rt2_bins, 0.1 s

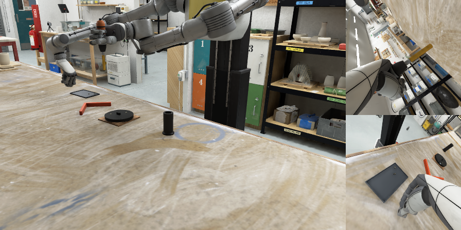R 581 -596 59, 14 -32 -94, -27 90 -34, 0, tips 19 45 122, 20 57 123, 7 48 68, -11 47 60. L 731 -59 349, 92 38 -7, -37 93 5, 0, tips 22 -64 115, 22 -41 73, 6 -40 72, -10 -37 66. Base. Camera 1307 857 457, -69 -63 -35, -67 74 1

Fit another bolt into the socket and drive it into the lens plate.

0 138 124 133 121 118 122 255 128 128 128 128 128 128 128 128 128 128 128 128 128 128 128 128 128 128 255 128 128 128 128 128 128 128 128 128 128 128 128 128 128 128
